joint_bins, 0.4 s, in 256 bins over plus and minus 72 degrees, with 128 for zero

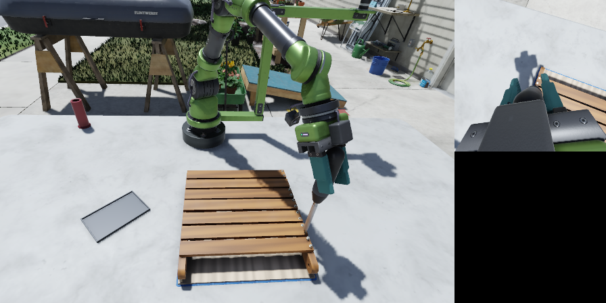R joints -28 24 -3 85 -6 46 -21, 511 251 233, 46 27 -84, 50 -86 0, 38. Camera 838 10 551, -80 8 -60, 7 100 5

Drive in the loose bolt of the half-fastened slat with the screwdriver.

128 129 128 130 129 125 128 0
